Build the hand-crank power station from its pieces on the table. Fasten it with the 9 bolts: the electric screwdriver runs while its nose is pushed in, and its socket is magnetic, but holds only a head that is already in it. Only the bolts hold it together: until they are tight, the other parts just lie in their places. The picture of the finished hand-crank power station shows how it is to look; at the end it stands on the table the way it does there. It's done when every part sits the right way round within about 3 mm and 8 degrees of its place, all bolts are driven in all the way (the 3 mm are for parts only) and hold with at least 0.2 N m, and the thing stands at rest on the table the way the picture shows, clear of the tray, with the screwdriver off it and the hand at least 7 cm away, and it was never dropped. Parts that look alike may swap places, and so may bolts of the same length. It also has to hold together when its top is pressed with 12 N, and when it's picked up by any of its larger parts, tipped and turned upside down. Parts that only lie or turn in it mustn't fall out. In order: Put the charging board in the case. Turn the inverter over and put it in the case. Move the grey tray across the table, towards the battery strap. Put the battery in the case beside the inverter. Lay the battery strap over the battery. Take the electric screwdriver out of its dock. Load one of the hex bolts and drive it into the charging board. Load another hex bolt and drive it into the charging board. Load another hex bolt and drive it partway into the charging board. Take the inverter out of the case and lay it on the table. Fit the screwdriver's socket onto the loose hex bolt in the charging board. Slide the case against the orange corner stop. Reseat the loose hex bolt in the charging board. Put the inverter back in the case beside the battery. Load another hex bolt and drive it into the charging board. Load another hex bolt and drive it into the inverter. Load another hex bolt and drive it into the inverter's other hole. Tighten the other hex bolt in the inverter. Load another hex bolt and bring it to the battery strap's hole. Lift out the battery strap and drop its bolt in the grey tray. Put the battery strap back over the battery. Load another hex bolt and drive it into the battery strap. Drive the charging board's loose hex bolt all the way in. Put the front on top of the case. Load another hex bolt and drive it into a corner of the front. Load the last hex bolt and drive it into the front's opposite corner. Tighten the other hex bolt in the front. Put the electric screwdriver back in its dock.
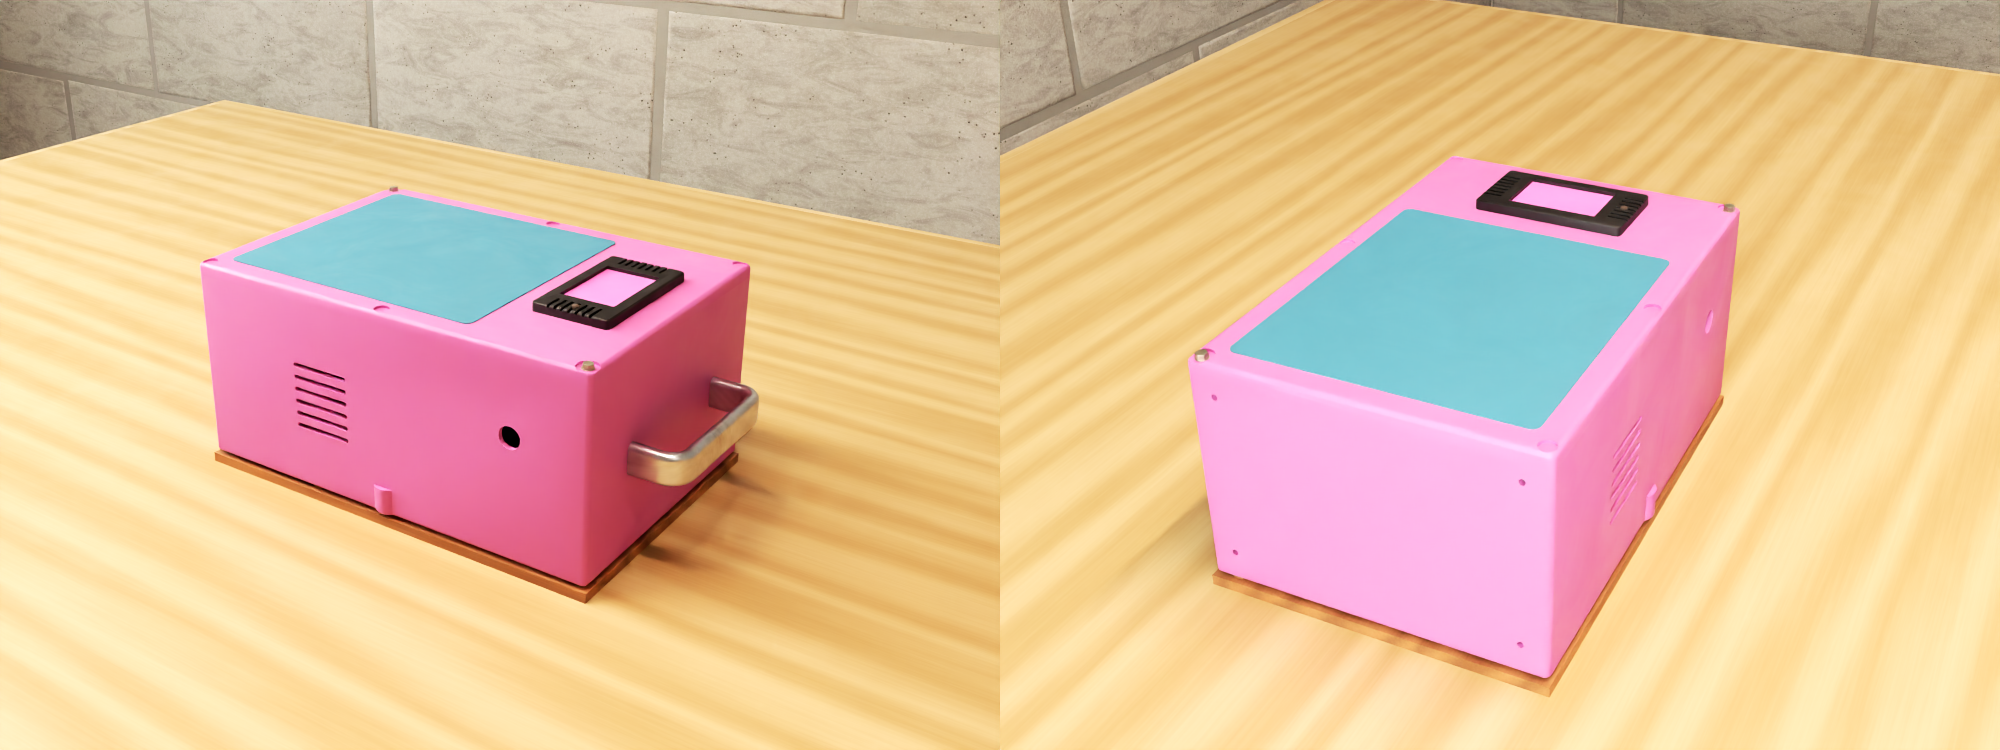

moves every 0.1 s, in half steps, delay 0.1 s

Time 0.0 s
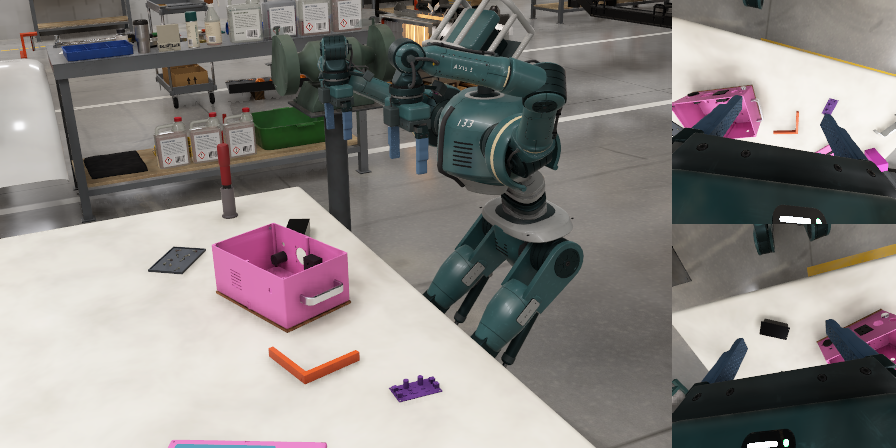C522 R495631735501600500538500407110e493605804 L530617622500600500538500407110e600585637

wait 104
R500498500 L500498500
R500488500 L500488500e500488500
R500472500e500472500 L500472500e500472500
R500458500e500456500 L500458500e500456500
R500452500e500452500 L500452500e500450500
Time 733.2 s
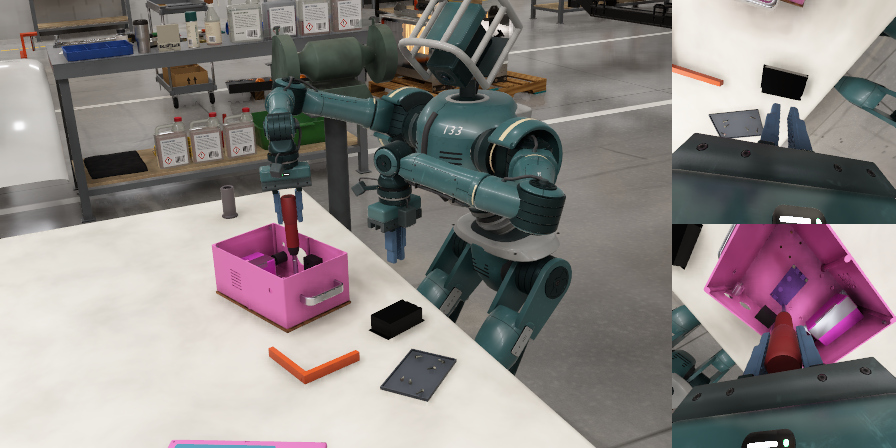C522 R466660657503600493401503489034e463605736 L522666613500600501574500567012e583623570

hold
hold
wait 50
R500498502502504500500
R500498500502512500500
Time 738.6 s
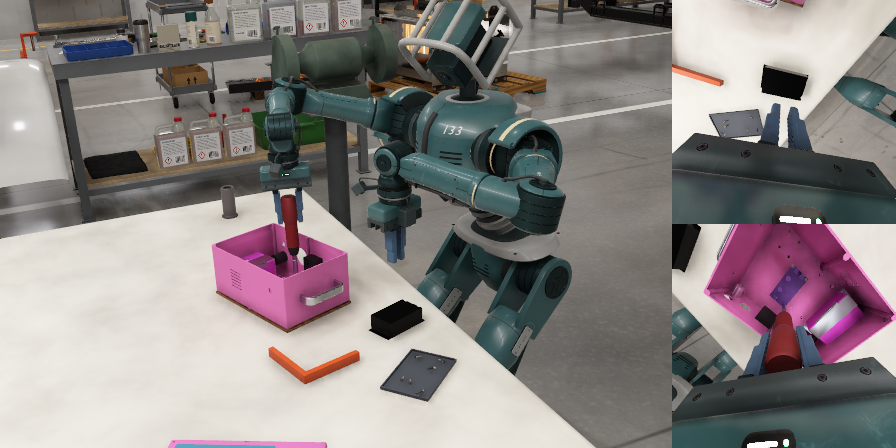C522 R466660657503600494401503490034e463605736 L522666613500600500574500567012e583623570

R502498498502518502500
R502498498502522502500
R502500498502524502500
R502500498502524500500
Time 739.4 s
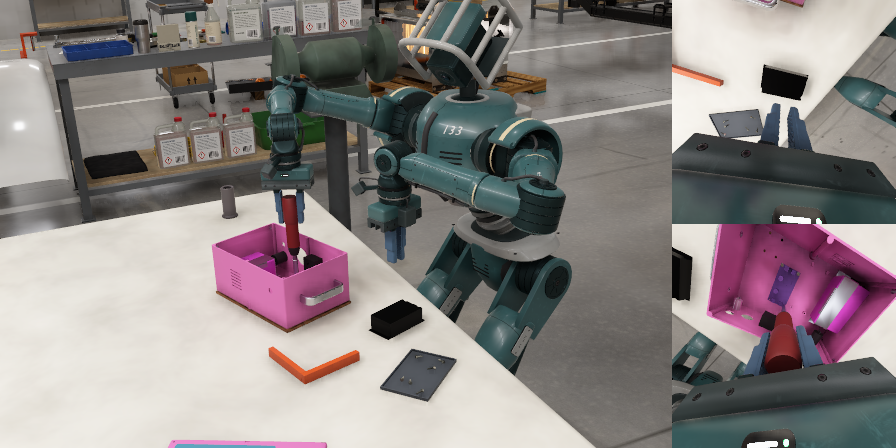C522 R466660656501600495402502518034e463604734 L522665613500600500574500567012e583623570

R502498498502524500500
R502498498502522502500
R502498498502522502500
R502498498500524500500
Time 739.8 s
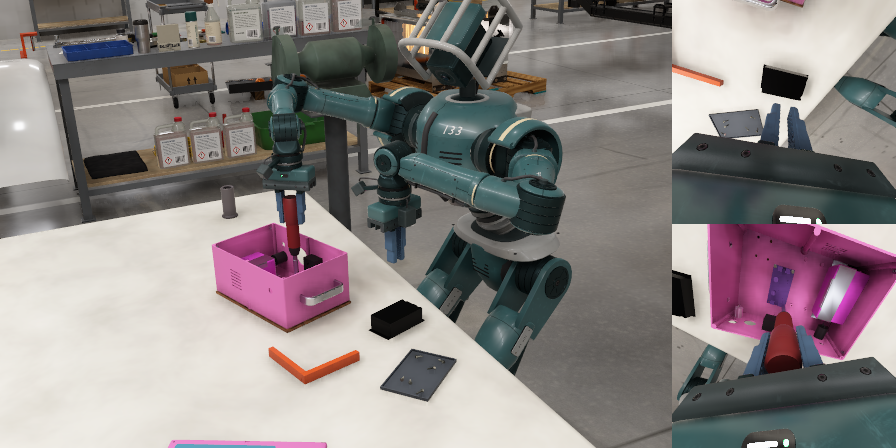C522 R467660656500600497406501535034e464603733 L522666613500600500574500567012e583623570

R502498498500524500500
R502498498500522502500
R502498498502522502500
R500498498502522500500
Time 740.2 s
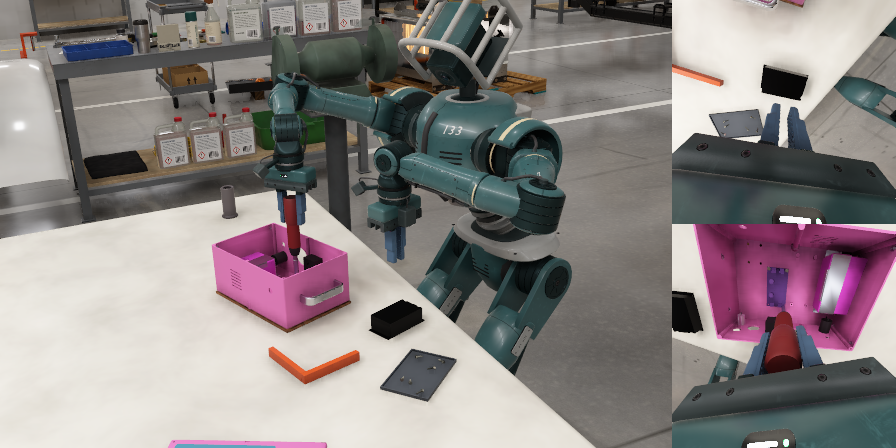C522 R467660656499600498413500550034e464602732 L522665613500600500574500567012e583623570

R500498498500522500500
R502498498500514502500
Re502492498
hold
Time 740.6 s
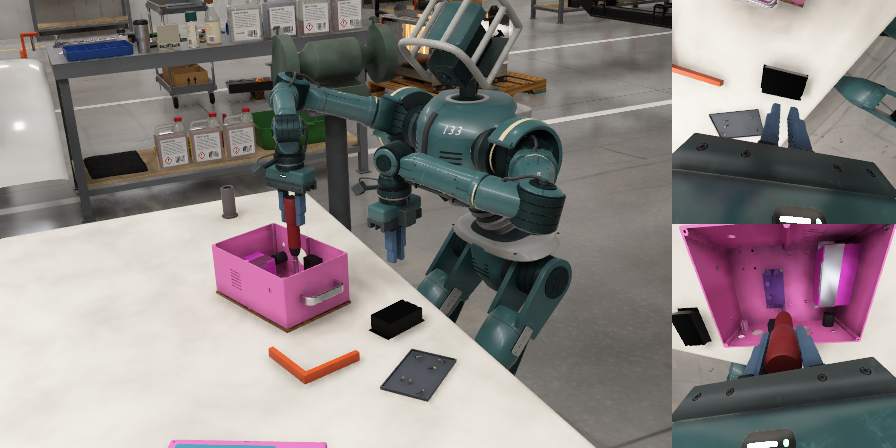C522 R467660655498600499421499562034e465601731 L522665613500600500574500567012e583623570

hold
hold
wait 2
R500498500498500500500
hold
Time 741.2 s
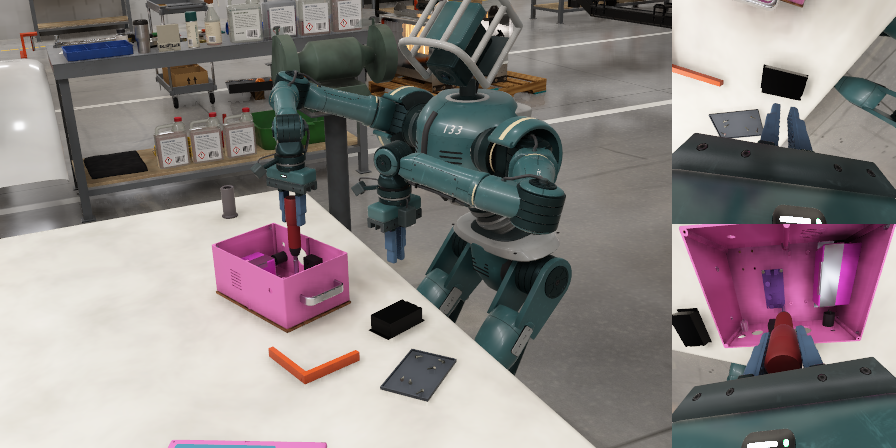C522 R467660655498600499422499562034e465600731 L522666613500600500574500567012e583623570

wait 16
R500500500
hold
R502500498500500502500
hold
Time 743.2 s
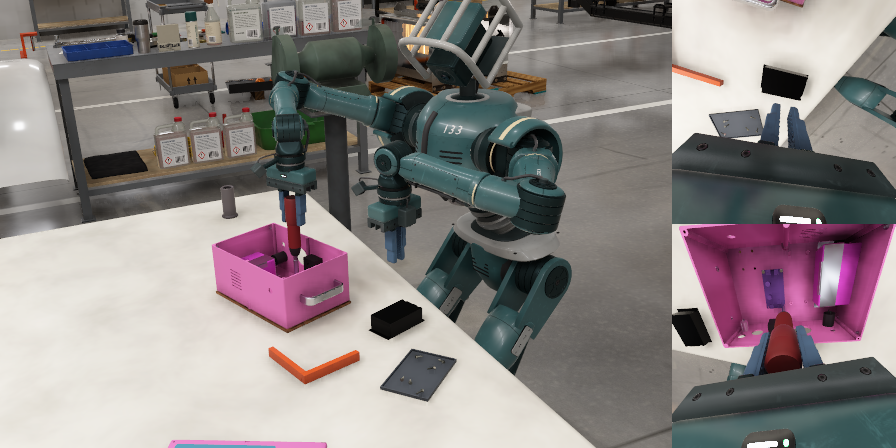C522 R467660655498600499422499562034e465600732 L522665613500600500574500567012e583623570

hold
hold
R500498500
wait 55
R500500498
hold
hold
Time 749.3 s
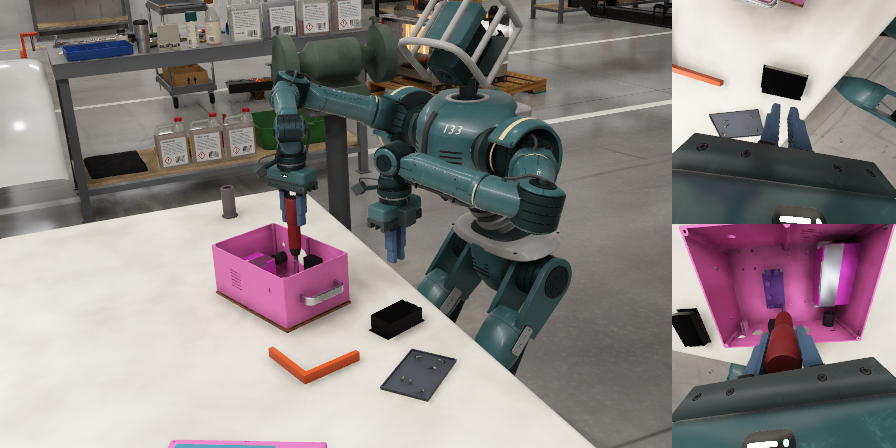C522 R468660655497600499422499562034e465600731 L522665613500600500574500567012e583623570

R502500498500500502500
hold
hold
R500498498
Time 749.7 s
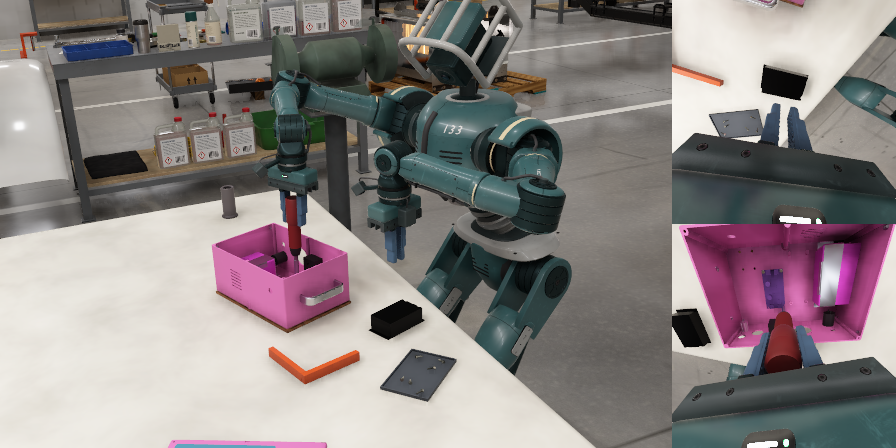C522 R468660655497600500422498562034e465600731 L522665613500600500574500567012e583623570

R502498498
R502498498500500502500
hold
R500498498
R500498498
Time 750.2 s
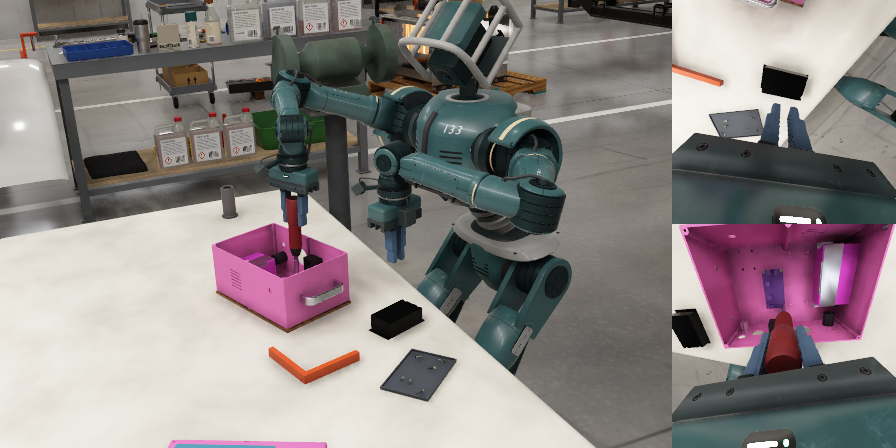C522 R468660655496600500422497562034e465600730 L522665613500600500574500567012e583623570

hold
R502498496500500502500
hold
R502498498
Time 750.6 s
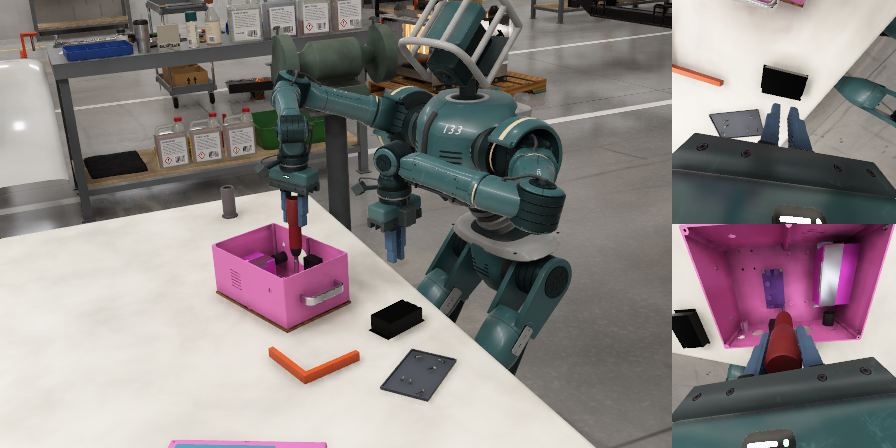C522 R468660654495600501422496562034e465600729 L522665613500600500574500567012e583623570

hold
hold
hold
R502498498500500502500
hold
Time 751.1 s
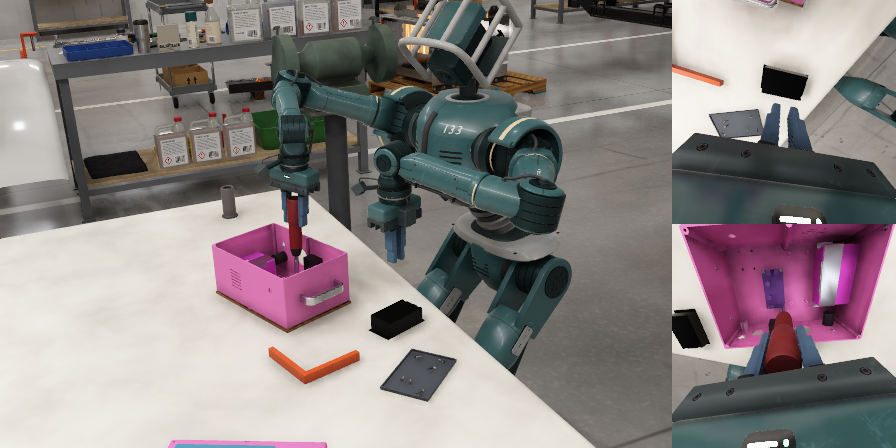C522 R468660654495600501422496562034e466599729 L522665613500600500574500567012e583623570

R502500498
R502500498
hold
R502498496
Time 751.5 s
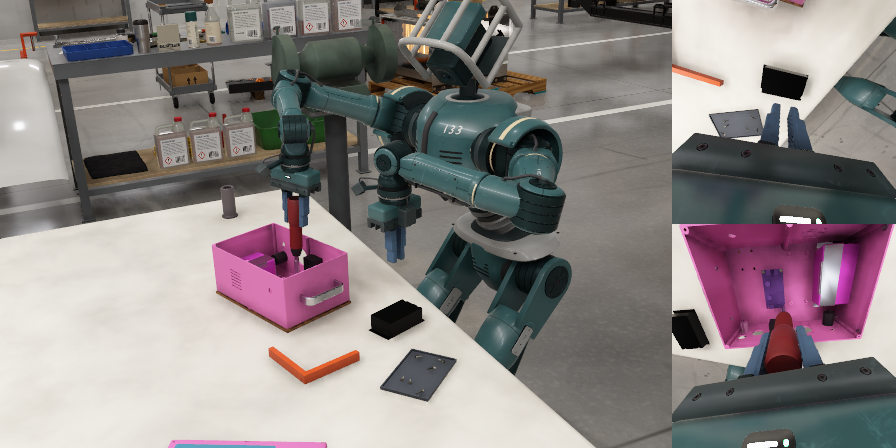C522 R469660654494600501422495562034e466599729 L522665613500600500574500567012e583623570

hold
R502498498500500502500
R504498498
R502498498
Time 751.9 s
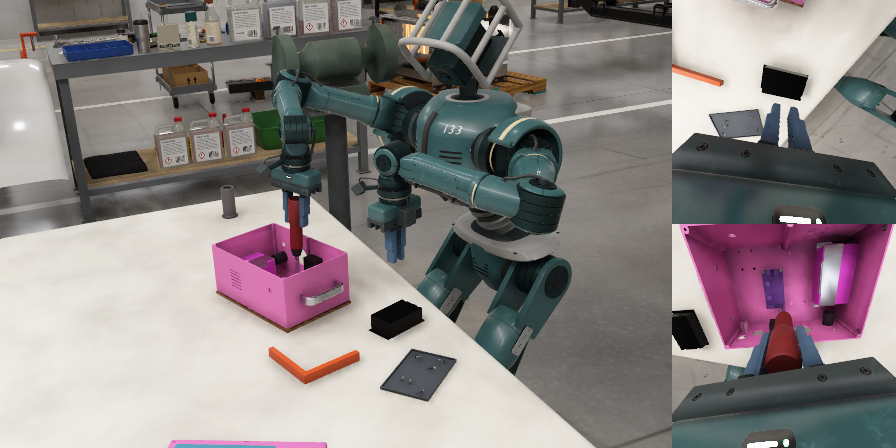C522 R469660654493600502422494562034e466599728 L522666613500600500574500567012e583623570

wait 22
R502498498
hold
R502500496500500502500
hold
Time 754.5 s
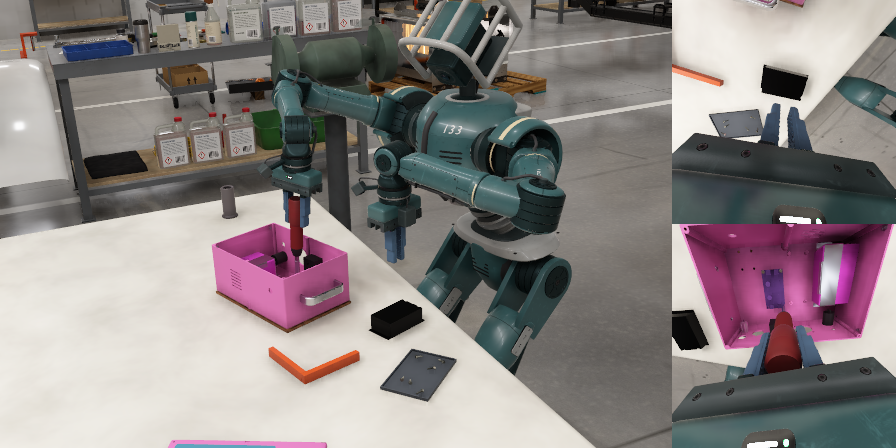C522 R469660654493600502422493562034e466599728 L522665613500600500574500567012e583623570

hold
R502500498
hold
hold
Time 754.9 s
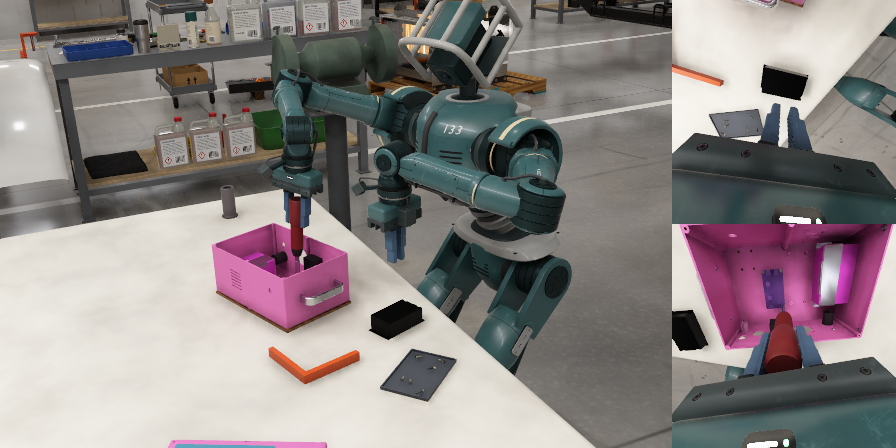C522 R469660653492600503422492562034e466599727 L522665613500600500574500567012e583623570

R502500498500498500500
hold
R502500498
R502500498
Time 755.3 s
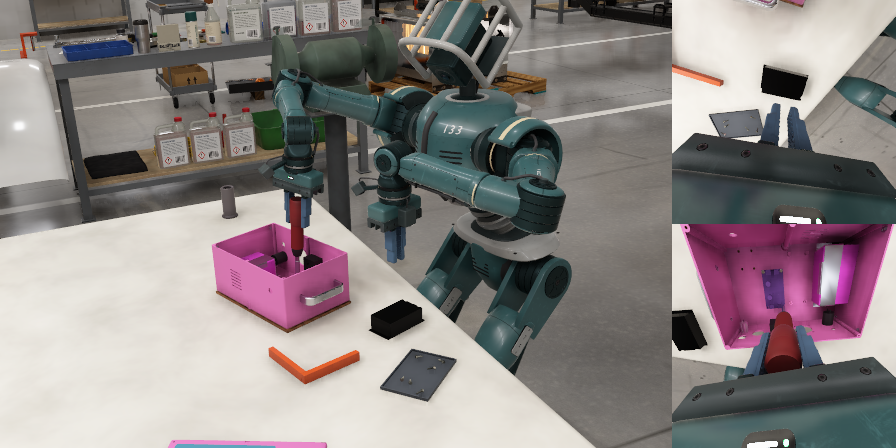C522 R470660653492600503422492561034e467599727 L522666613500600500574500567012e583623570

R502500498500500502500
hold
R502500498
R502500498
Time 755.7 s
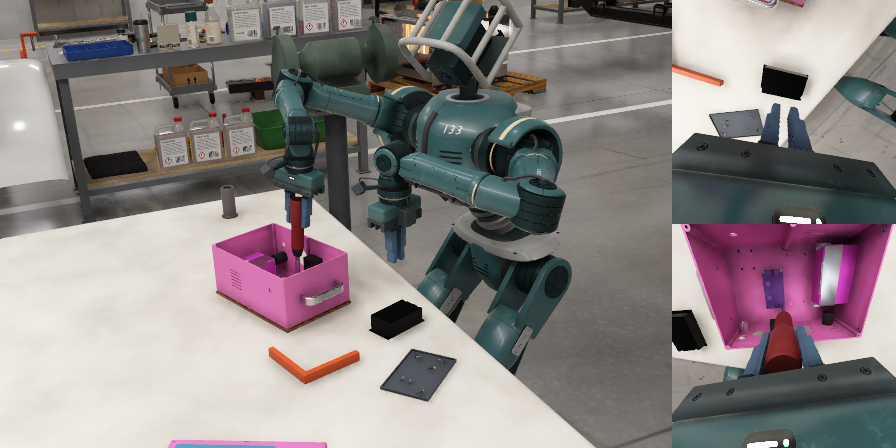C522 R470660653491600504422491561034e467598726 L522665613500600500574500567012e583623570

hold
R502500498
hold
R502500498500500500500
hold
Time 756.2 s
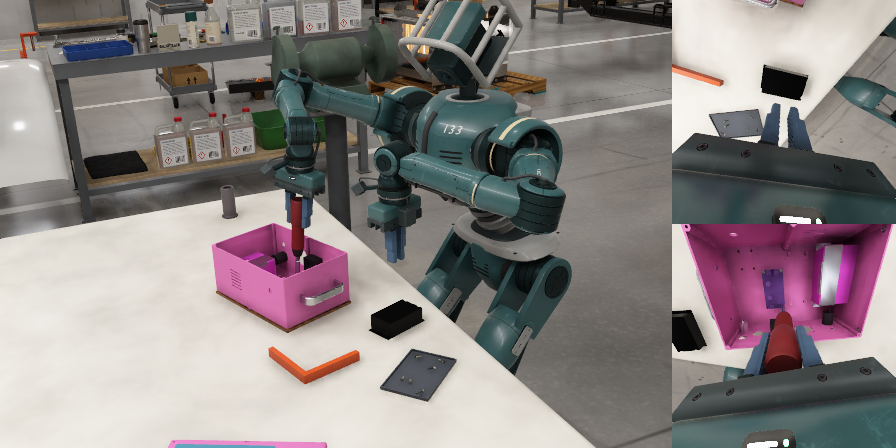C522 R470660653491599504422490561034e467598726 L522665613500600500574500567012e583623570

hold
R502500500
R502500500500500502500
R502500498
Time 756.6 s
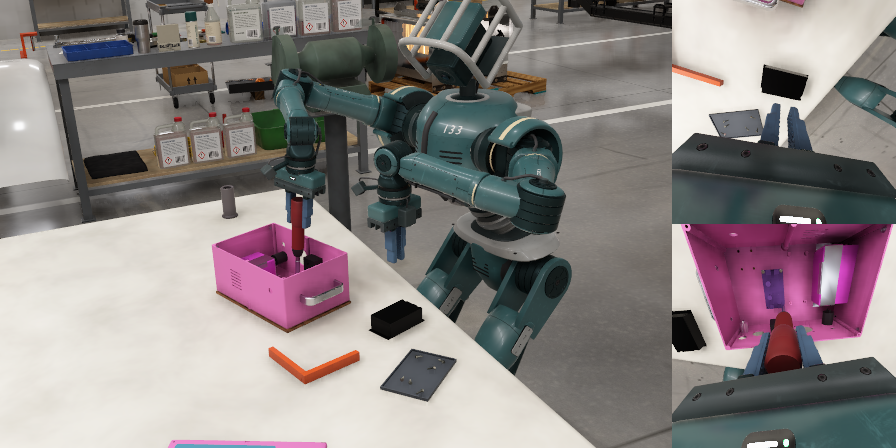C522 R470660653490599504422490561034e467598725 L522665613500600500574500567012e583623570

hold
R500500498
hold
R502500498
hold
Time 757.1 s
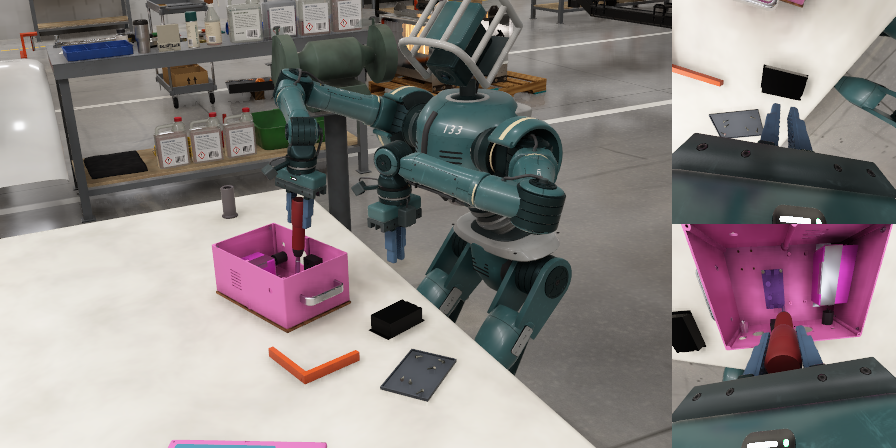C522 R470660653490599505422489561034e467598725 L522665613500600500574500567012e583623570

R502500498500500502500
R502500498
R502500498
hold
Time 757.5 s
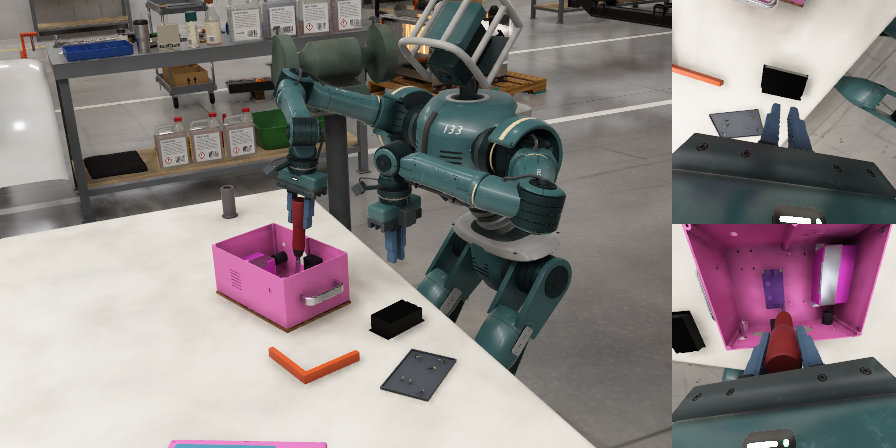C522 R471661653489599505422488561034e467598724 L522665613500600500574500567012e583623570

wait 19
R502500498500500500500
hold
hold
R502500498500500500500
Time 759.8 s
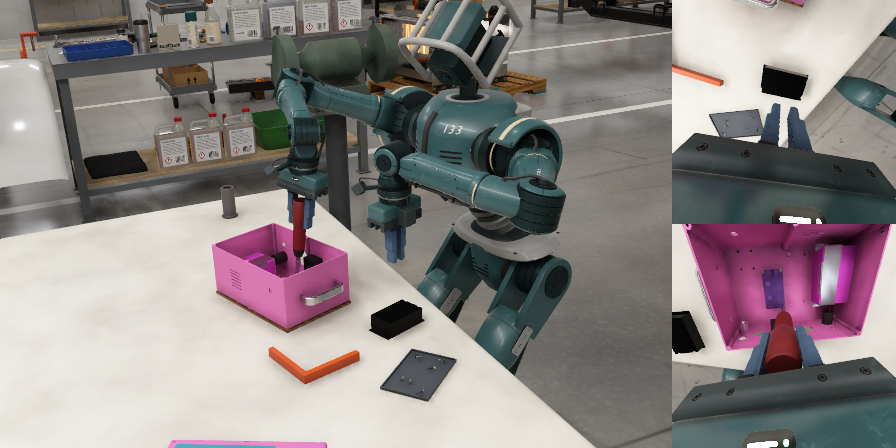C522 R471661652488599506422487561034e468597724 L522665613500600500574500567012e583623570

hold
hold
R502500498
R502500498500500500500
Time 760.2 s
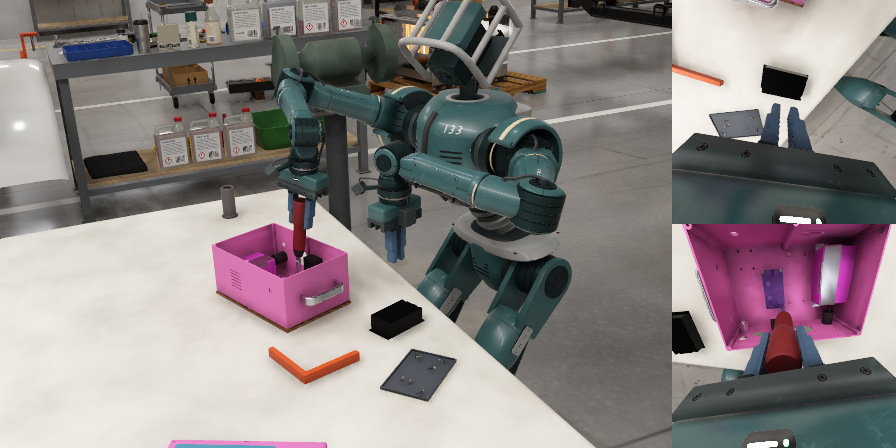C522 R471661652488599506422486561034e468597723 L522665613500600500574500567012e583623570

hold
R502500498
hold
R502500498500500500500
hold
